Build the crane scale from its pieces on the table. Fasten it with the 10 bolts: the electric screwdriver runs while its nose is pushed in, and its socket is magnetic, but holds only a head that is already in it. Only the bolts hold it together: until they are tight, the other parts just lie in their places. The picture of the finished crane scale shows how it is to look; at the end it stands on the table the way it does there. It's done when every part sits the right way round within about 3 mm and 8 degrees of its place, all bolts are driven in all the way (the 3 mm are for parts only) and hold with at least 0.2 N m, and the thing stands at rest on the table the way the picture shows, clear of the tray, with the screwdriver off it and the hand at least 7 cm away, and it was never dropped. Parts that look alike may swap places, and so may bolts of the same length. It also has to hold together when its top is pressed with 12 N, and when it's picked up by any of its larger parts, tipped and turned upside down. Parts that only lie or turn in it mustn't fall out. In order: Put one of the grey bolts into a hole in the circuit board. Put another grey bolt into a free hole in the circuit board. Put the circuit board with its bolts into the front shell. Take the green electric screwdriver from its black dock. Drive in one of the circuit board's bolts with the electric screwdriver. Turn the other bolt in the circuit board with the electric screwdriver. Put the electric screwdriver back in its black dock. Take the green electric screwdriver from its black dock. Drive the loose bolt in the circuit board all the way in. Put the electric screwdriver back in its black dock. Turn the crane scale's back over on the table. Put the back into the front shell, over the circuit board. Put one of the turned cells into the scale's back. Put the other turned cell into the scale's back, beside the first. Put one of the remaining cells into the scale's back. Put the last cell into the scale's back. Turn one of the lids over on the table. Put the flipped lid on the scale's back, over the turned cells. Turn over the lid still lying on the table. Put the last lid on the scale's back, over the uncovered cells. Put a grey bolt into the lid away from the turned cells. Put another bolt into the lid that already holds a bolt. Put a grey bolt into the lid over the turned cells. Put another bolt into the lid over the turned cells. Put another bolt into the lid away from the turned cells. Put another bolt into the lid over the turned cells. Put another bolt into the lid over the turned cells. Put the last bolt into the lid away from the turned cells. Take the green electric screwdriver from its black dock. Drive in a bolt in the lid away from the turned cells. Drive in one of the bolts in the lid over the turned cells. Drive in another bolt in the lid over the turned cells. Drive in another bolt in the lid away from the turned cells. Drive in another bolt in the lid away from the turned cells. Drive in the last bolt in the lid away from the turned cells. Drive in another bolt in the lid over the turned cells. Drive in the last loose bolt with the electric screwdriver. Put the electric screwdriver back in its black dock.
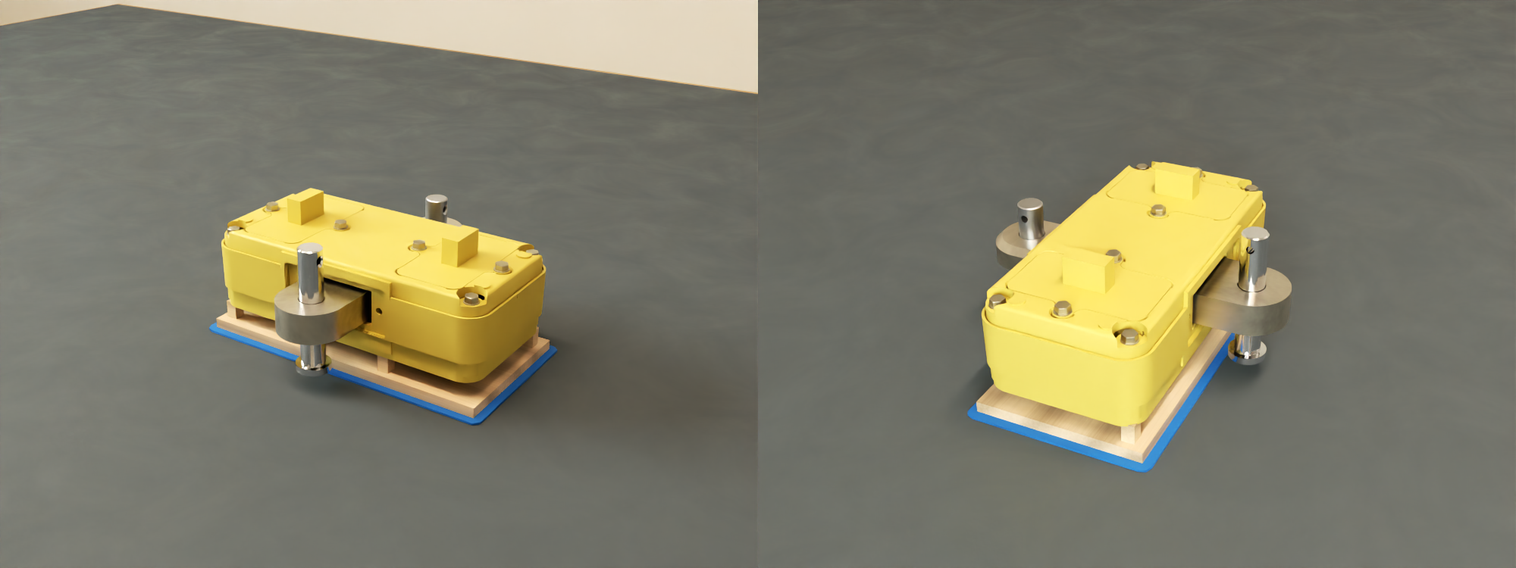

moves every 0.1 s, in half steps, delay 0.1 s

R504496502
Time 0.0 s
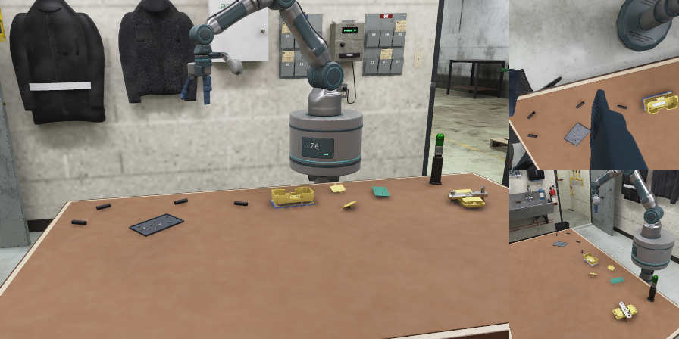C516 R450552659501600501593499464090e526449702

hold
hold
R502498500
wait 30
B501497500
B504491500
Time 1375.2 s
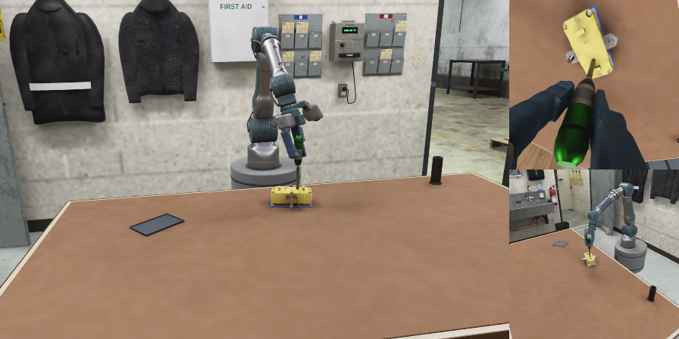C516 R539594607524595479567500574029e509492705

hold
R500510504
hold
hold
hold
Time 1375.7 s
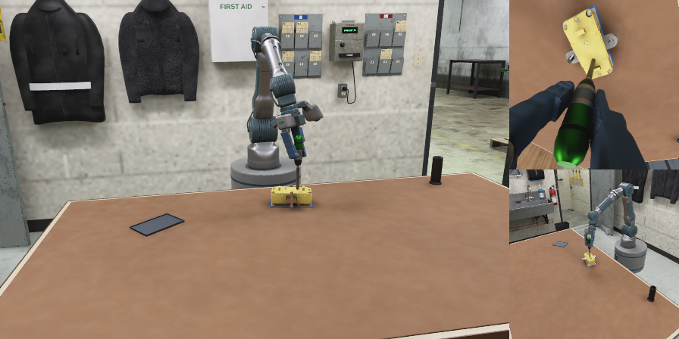C516 R539594607524595479567500574029e509492705

hold
hold
hold
hold
hold
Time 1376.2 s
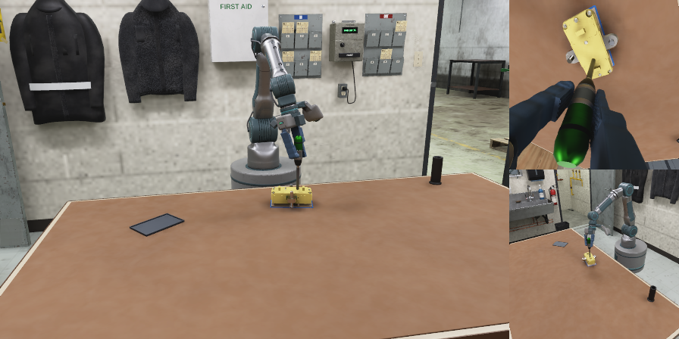C516 R539595607524595479567500574029e509492705

hold
hold
hold
hold
R498508504
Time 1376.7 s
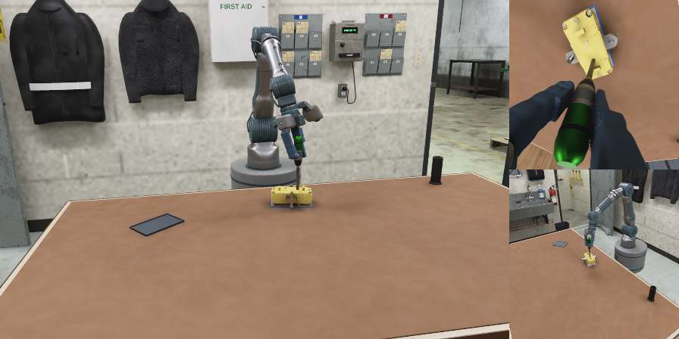C516 R539595607524595479567500574029e509492705

hold
R498510504
hold
hold
hold
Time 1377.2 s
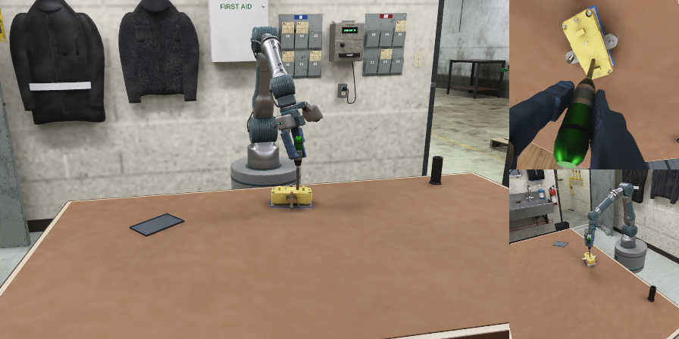C516 R539595607524595479567500574029e509492705

hold
hold
hold
hold
hold
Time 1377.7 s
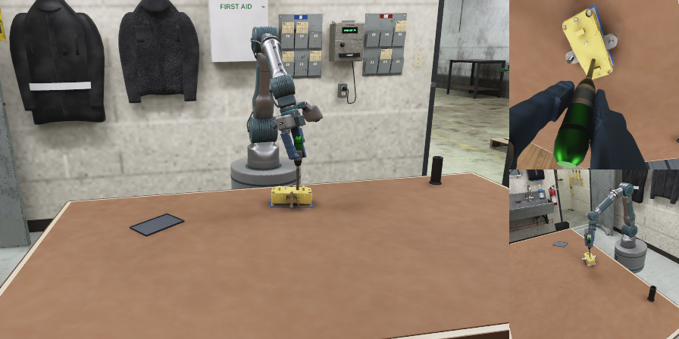C516 R539595607524595479567499574029e509492705

hold
hold
hold
hold
hold
R498504504502496502500
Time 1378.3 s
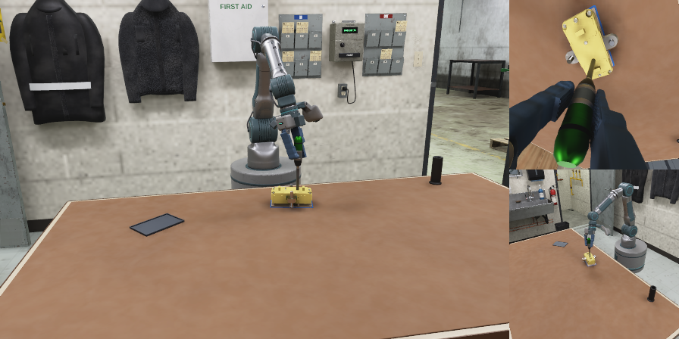C516 R539595607524595479567499574029e509492705

R498502504502492502500
R498498506502492500500
R498498506502494500500
hold
hold
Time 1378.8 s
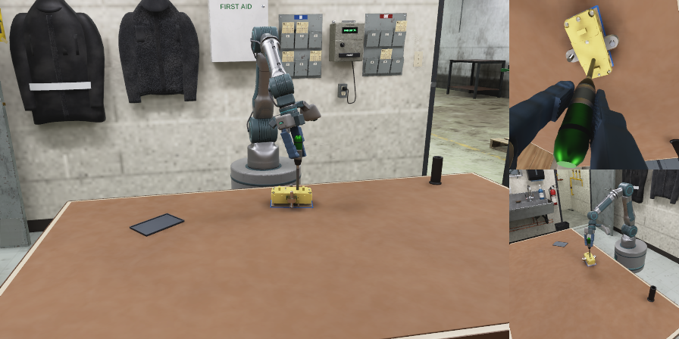C516 R539594607526595480563499578029e509492705

hold
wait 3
R500500502
R500498502
R500488502
R500476504
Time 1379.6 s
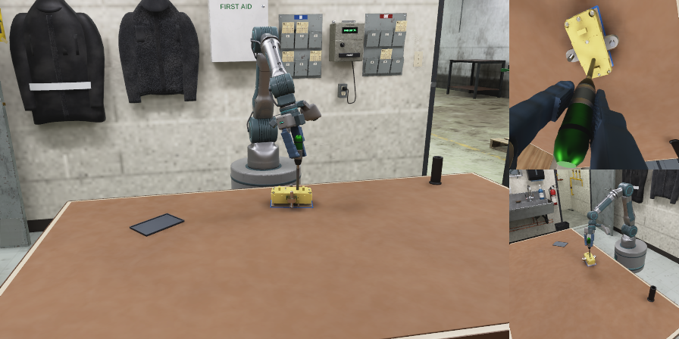C516 R539594607525595481563499578029e509492705

R498474504
hold
hold
hold
hold
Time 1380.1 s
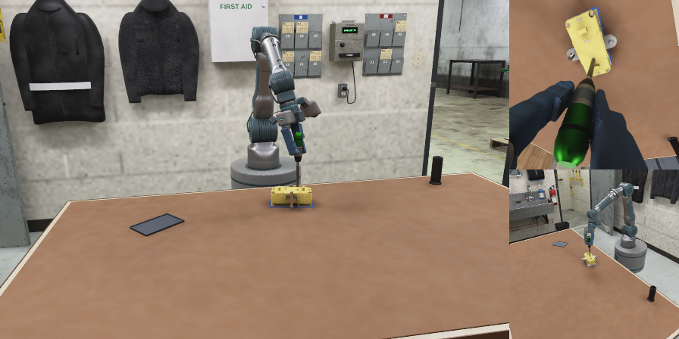C516 R539591607525595481563499578029e509492706

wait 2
R500490502
R498482500
R492472500
R482468501498502500500
R468472504498504500500
R454480506500506502500
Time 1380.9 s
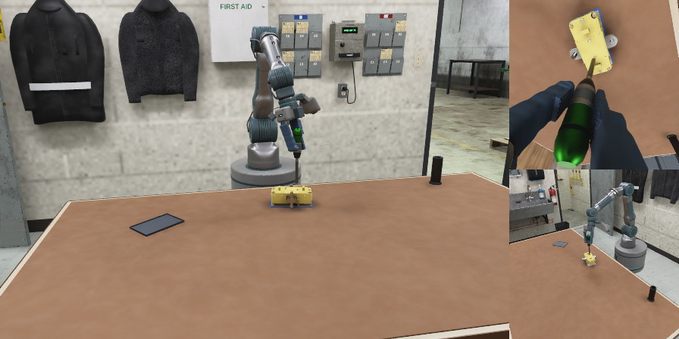C516 R537587607525595481563499578029e508492707

R454490506500508502500
R466496504
R482496503
R492496504
hold
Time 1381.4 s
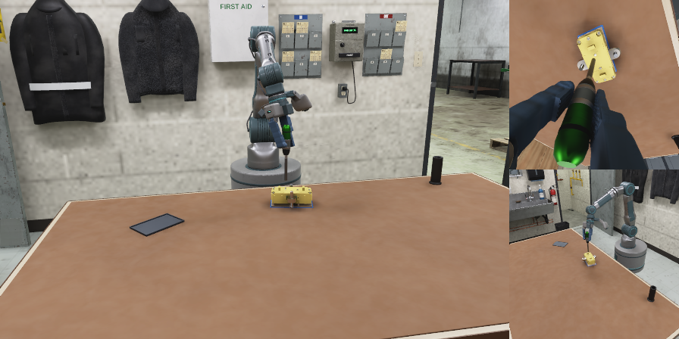C516 R528585607524595480566499575029e507491710

hold
R500496502
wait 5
R500498502
R500500504
R500504504
R500506504
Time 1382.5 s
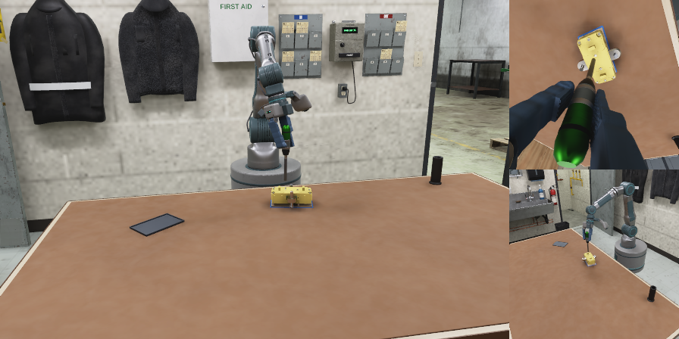C516 R528585607524595480566499575029e507491710

R500508502
R500506502
R500506504
R500506506
R500506506
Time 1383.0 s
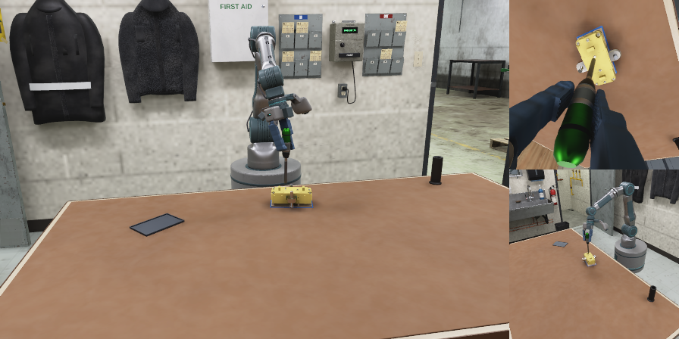C516 R528588608524595480566500575029e507491709

R500506506
R498506504
R498506502
R498504502
R500502502
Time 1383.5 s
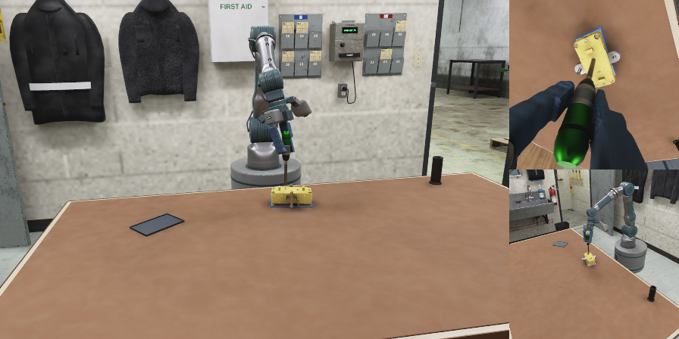C516 R528590608524595480566500575029e507491709

R500502502
R500502502
R500500502
R500500502
R500502502
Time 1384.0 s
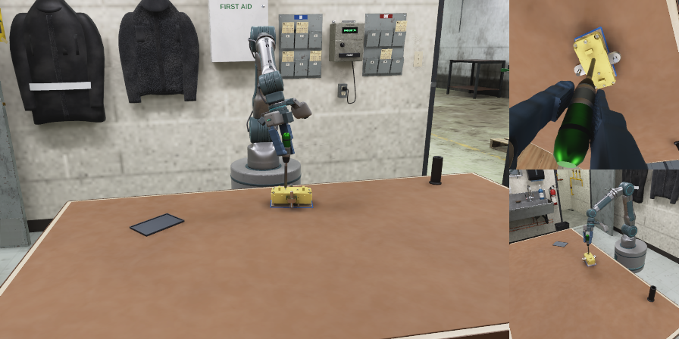C516 R528592608524595480566500575029e507491708

R500496502
hold
hold
hold
hold
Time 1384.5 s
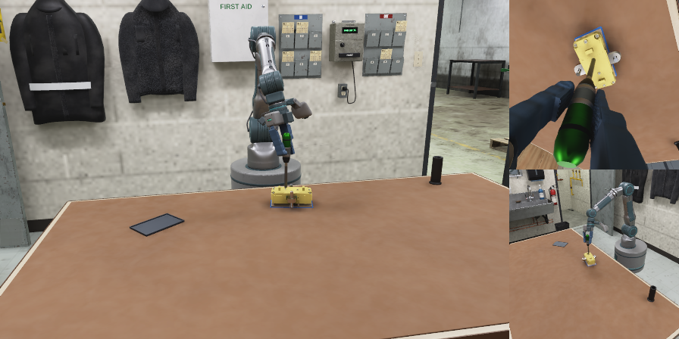C516 R528592608524595480566500575029e507491708

hold
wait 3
R498498502
R498500500
hold
R498500500
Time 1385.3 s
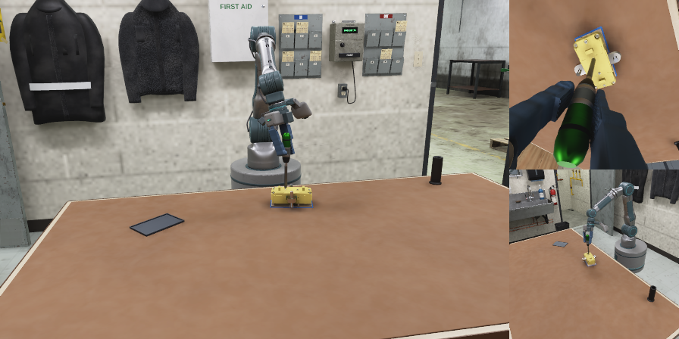C516 R528592608524595480566500575029e507491708

hold
R498498500
R498498500
R498500500
hold
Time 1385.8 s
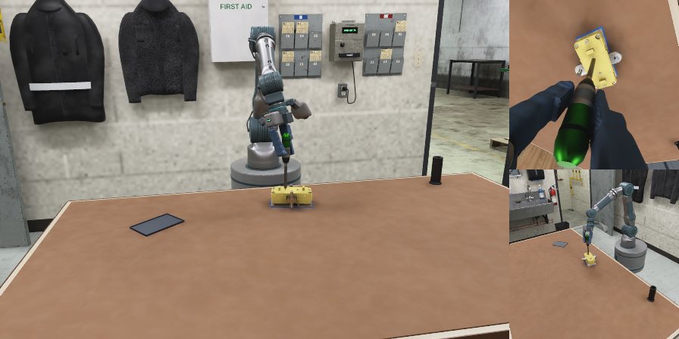C516 R528592607524595480566499575029e507492707

hold
R498494502
hold
hold
hold
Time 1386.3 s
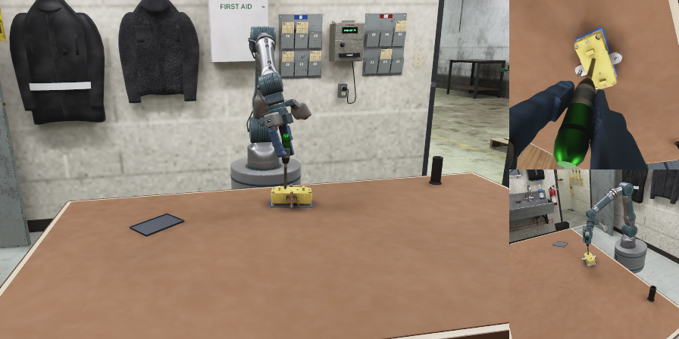C516 R528593607524595480566499575029e507492707

R500496502
R500502502
R500508502
R498510502
R498512502
hold
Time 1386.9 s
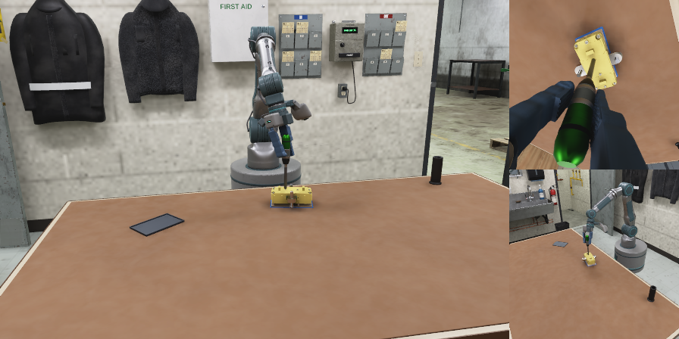C516 R528593607524595480566499575029e507492706

hold
hold
R500508502
R500510502
hold
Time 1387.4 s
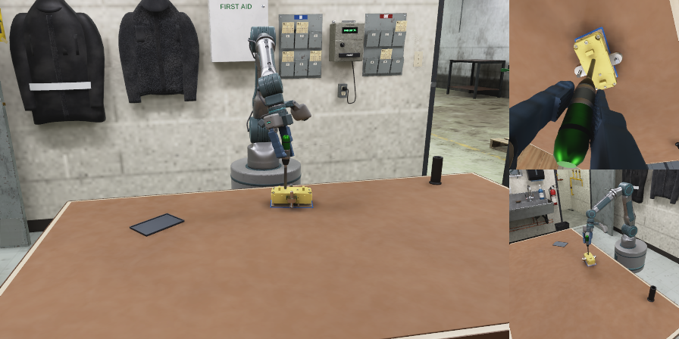C516 R528594607524595480566499575029e507492706

hold
hold
R500510502
hold
hold
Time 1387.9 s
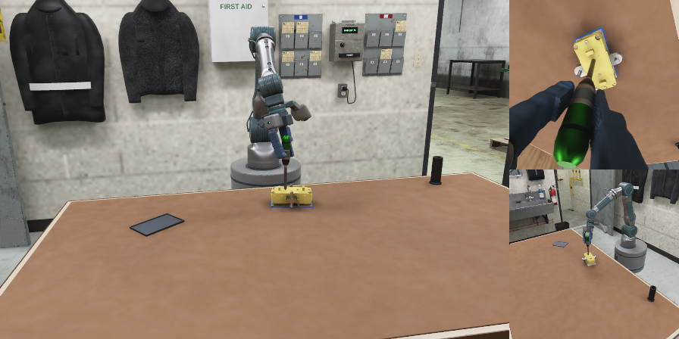C516 R528594607524595480566499575029e507492706

hold
hold
hold
hold
hold
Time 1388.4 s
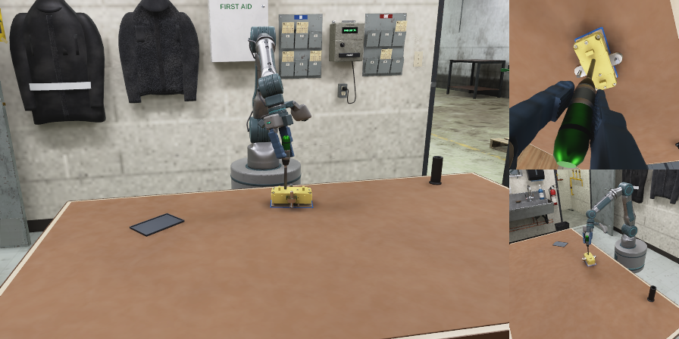C516 R528594607524595480566499575029e507492706

hold
hold
R500510502
hold
hold
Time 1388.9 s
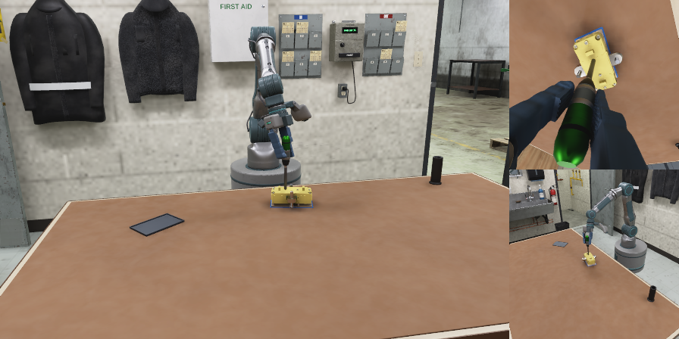C516 R528594607524595480566499575029e507492706

hold
hold
hold
R500510502
hold
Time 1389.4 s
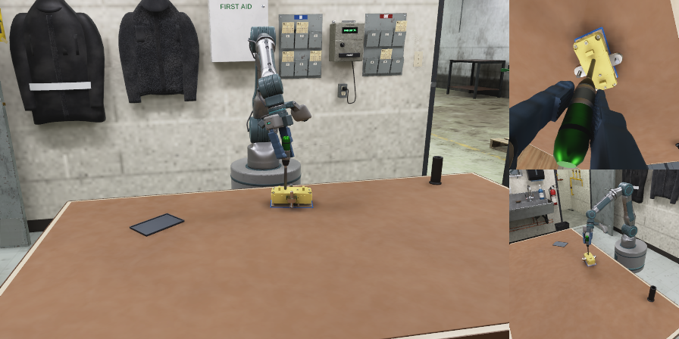C516 R528595607524595480566499575029e507492706

hold
hold
R500510502
hold
hold
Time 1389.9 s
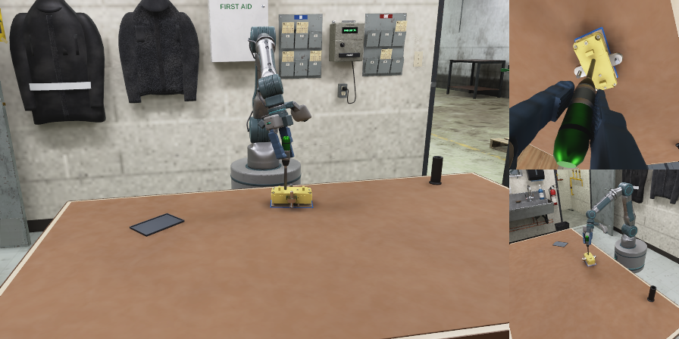C516 R528595607524595480566499575029e507492706

hold
hold
hold
hold
hold
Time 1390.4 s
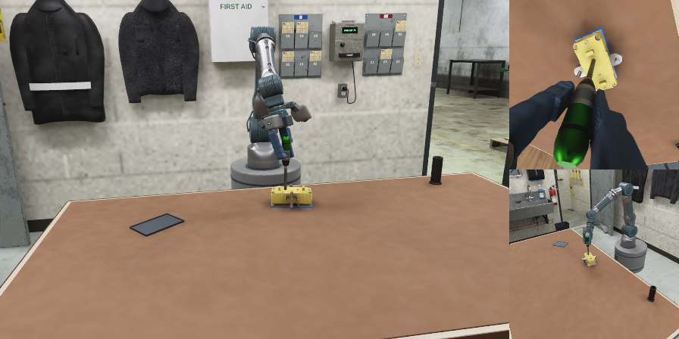C516 R528595607524595480566499575029e507492706

hold
hold
R500510502
hold
hold
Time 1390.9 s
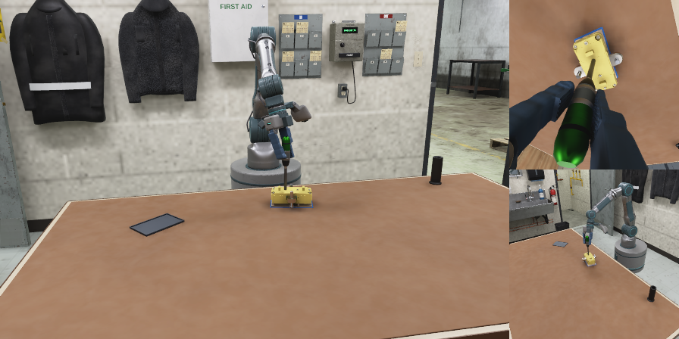C516 R528595607524595480566499575029e507492705

hold
R498510500
hold
R498510502498502500500
hold
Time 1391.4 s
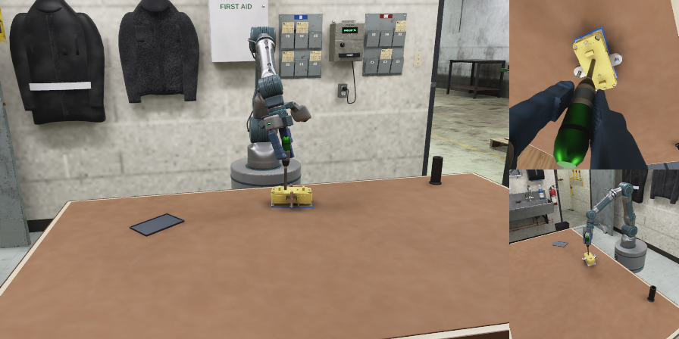C516 R528595607524595480566499575029e507492705

hold
R500510500
hold
hold
hold
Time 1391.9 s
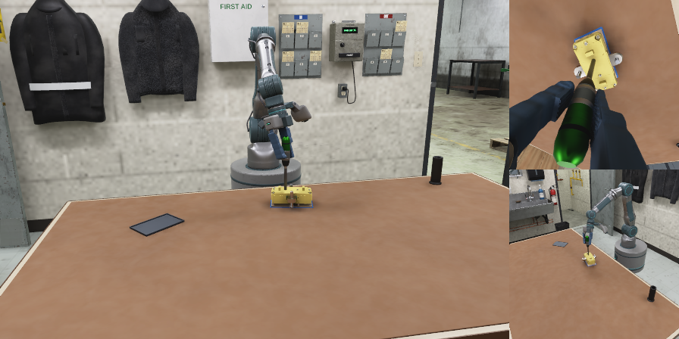C516 R528595607524595480567499574029e507492706

R500508502498496500500
R500504502498494500500
R500500502500492500500
R500498504500492500500
hold
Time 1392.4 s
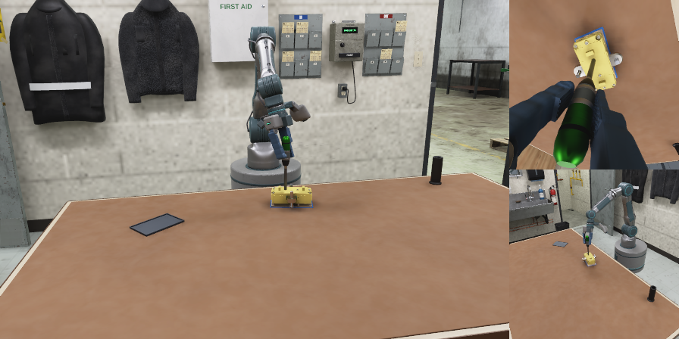C516 R528595607525595481564499577029e507492705

R502502504
hold
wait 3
R500502502
R500502504
R498492504
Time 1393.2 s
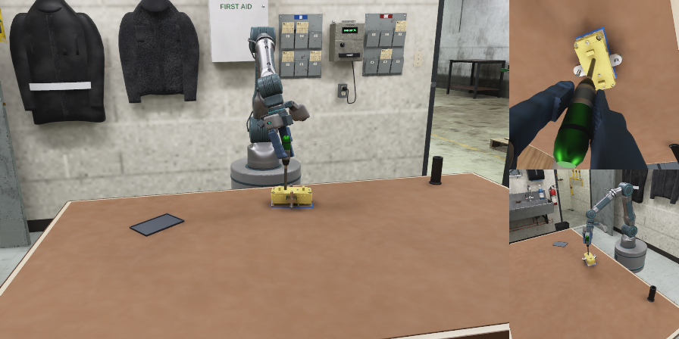C516 R528594607525595481563499578029e507492706

R498478504
R498474504
hold
R500494504
hold
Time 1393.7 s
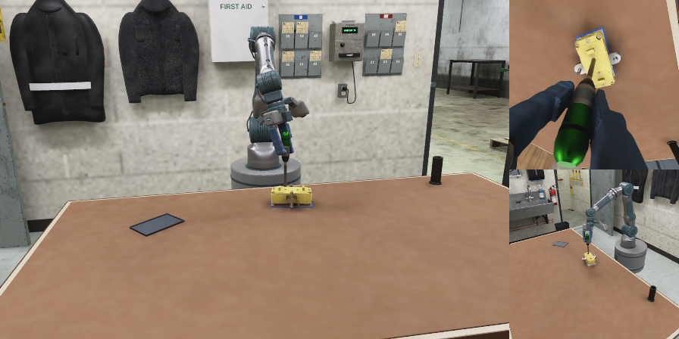C516 R528591608525595481563499578029e507492707

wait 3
R500494502
R498488502
R496480502
R490472503498502500500
R478470503498504500500
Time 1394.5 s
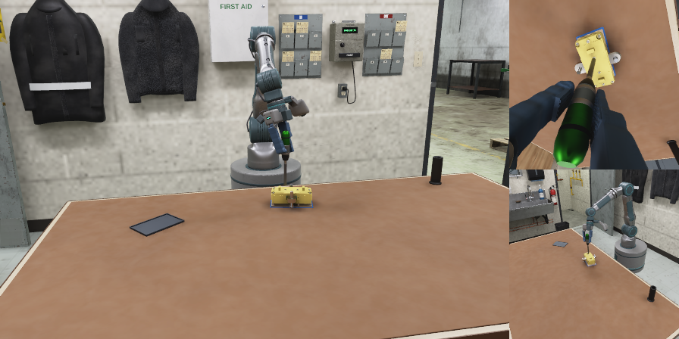C516 R527589608525595481563499578029e506491708

R460474502498506500500
R452484500500506500500
R460490502500506500500
R474494503
R488496503498502502500
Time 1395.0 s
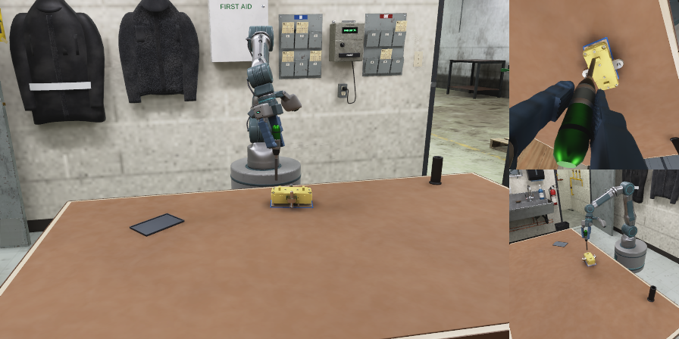C516 R519585608525595479566499575029e505491711

hold
hold
hold
hold
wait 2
R500500502
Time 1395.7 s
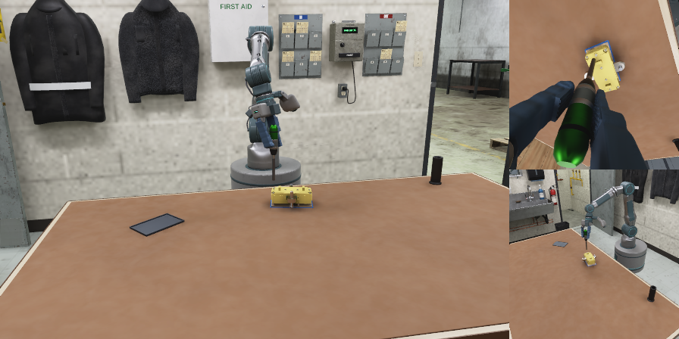C516 R517585608524595479567500574029e505491711

R500502504
R500506504
R500506506
R500508506
R500506504
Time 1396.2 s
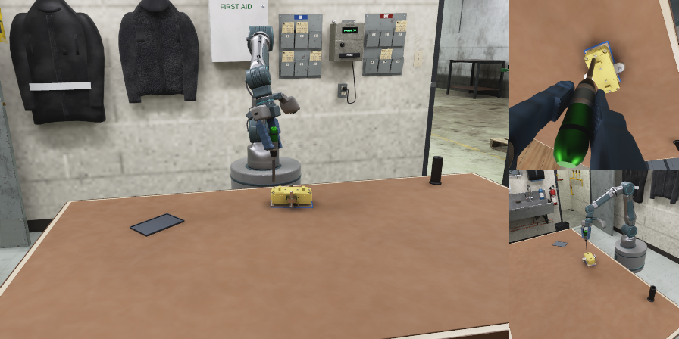C516 R517587608524595478567500574029e505491711

R500508504
R500508504
R500506506
R500506506
R500506504
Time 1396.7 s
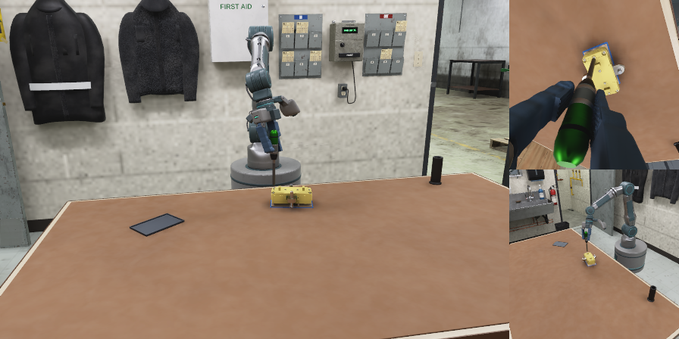C516 R517590609524595478567500574029e505491710

R500506504
R500504504
R500504504
R500502502
R500502502
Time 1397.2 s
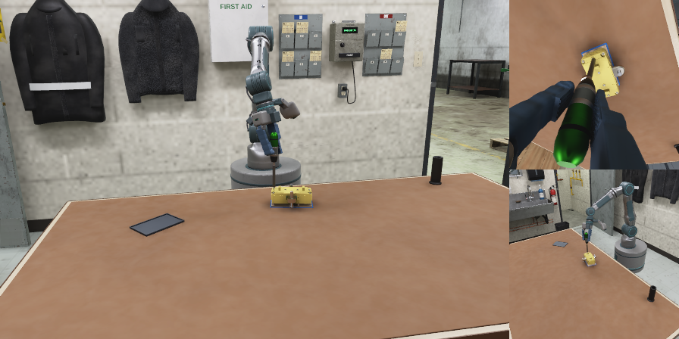C516 R518592609524595478567500575029e505491710

R500500502
R500502502
R500496502
hold
hold
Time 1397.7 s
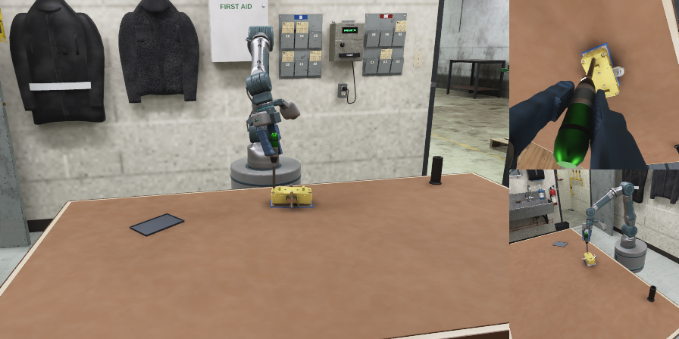C516 R518592609524595478567500575029e505491710

hold
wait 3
R498498500
hold
R498500500
hold
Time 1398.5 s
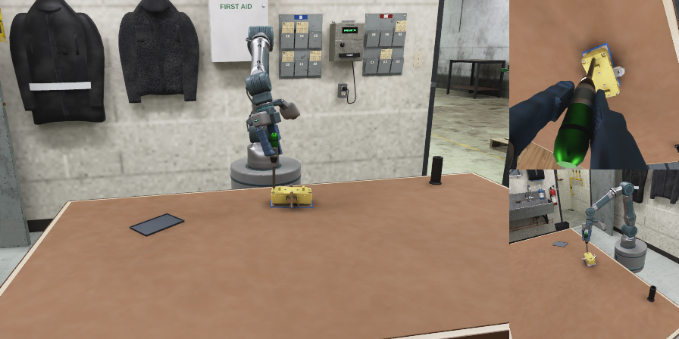C516 R517592609524595478567500575029e505491709

R498500500
hold
R498500498
hold
hold
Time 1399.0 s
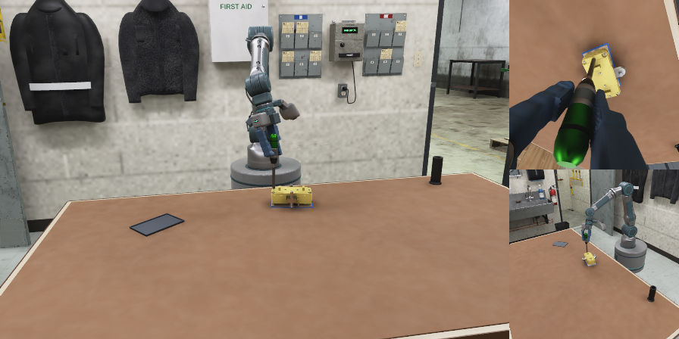C516 R517593608524595479567499574029e505491708

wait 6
R498498502
R498504502
R498510502
R500510500
R500508500
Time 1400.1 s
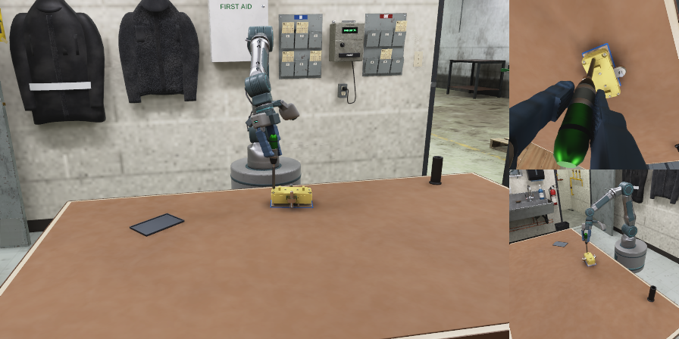C516 R517593608525595479567499574029e505491708

hold
R498508502
hold
hold
R500508500
